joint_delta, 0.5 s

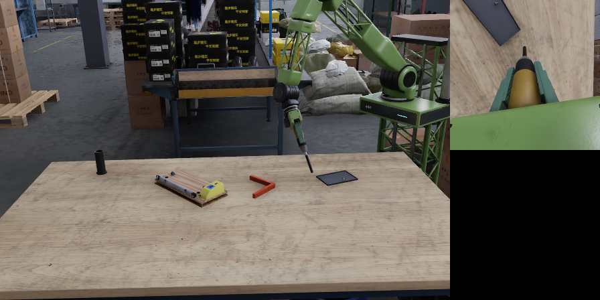R joints 6 45 121 79 39 -48, 765 79 148, 13 61 -78, 50 65 58, 34. Torso joints 698. Base. Camera 2016 1424 845, -50 -78 -37, -83 55 -3

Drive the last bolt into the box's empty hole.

R510501560598528591490 B500500500
